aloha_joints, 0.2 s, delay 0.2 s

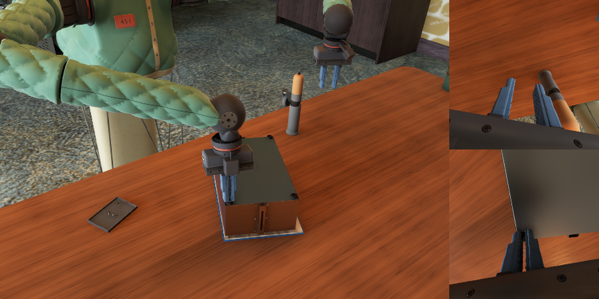R joints 97 32 -109 95 -97 73 -95, 858 -104 137, 17 -6 -98, 35 94 0, 6. L joints 99 72 -100 118 91 -87 15, 657 423 212, 0 0 -100, -50 -87 0, 28. Torso joints 639. Camera 1476 -539 791, -68 46 -57, 56 83 0
[1.719, 1.261, -1.747, 2.051, 1.586, -1.515, 0.261, 0.26, 1.702, 0.553, -1.905, 1.652, -1.686, 1.274, -1.661, 0.06, 0.639]

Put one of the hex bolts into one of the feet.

[1.720, 1.262, -1.746, 2.053, 1.586, -1.515, 0.262, 0.26, 1.700, 0.552, -1.906, 1.651, -1.687, 1.273, -1.661, 0.19, 0.639]
